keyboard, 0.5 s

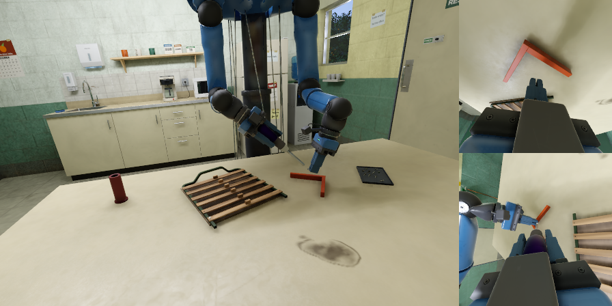R 139 217 728, 76 62 -18, -62 61 -49, 40. L 282 343 729, -32 95 0, -1 -1 -100, 2. Base. Camera 412, -3 33 94, 100 8 0

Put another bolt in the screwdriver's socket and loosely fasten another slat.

R> x10 L> a4 r5 w1 x2
